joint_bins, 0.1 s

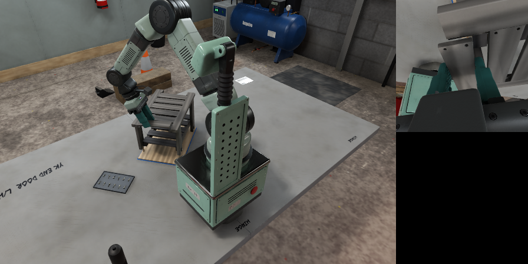R joints -6 36 18 107 -18 63 -4, 370 73 984, -32 -24 -92, 62 -78 -1, 37. Camera -491 473 1644, 63 -48 -61, -62 -79 -2

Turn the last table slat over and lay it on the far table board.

128 129 128 128 128 127 128 0
